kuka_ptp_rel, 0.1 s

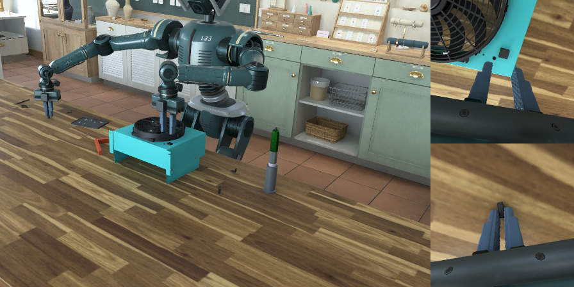R joints 65 68 -92 44 -78 66 118, 410 -653 21, 0 0 -100, -57 82 0, 8. L joints 86 40 -84 89 -94 93 -130, 512 203 195, 0 0 -100, -2 100 0, 29. Torso joints 387. Base. Camera 1641 1207 770, -75 -53 -38, -59 80 5

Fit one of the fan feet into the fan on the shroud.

R: PTP_REL {A1 1.10, A2 1.57, A3 0.36, A4 2.48, A5 -0.41, A6 0.95, A7 -0.59}
R: GRIP(5.8)
L: PTP_REL {A1 0.01, A2 -0.74, A3 0.58, A4 -0.19, A5 0.83, A6 0.25, A7 5.78}
